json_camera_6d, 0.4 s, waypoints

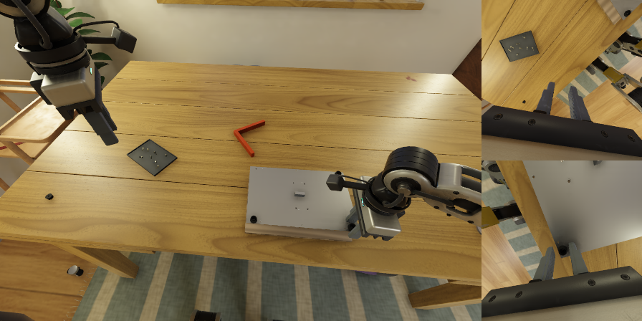R 258 151 476, 1 64 77, 17 -76 63, 27. L -236 -52 371, 0 64 77, 42 69 -58, 27. Base. Head 5 50. Camera 533, 0 -64 -77
{"right": {"position": [0.258, 0.151, 0.476], "rotation": [-0.985, -0.125, 0.117, 0.171, -0.756, 0.632], "gripper": 0.027}, "left": {"position": [-0.236, -0.052, 0.371], "rotation": [0.907, -0.324, 0.269, 0.421, 0.694, -0.583], "gripper": 0.027}, "base": [0.000, 0.000, 0.000], "head": [0.096, 0.872]}

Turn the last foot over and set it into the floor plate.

{"right": {"position": [0.258, 0.149, 0.473], "rotation": [-0.985, -0.125, 0.117, 0.171, -0.756, 0.632], "gripper": 0.027}, "left": {"position": [-0.236, -0.052, 0.371], "rotation": [0.907, -0.324, 0.269, 0.421, 0.694, -0.583], "gripper": 0.027}, "base": [0.000, 0.000, 0.000], "head": [0.095, 0.871]}
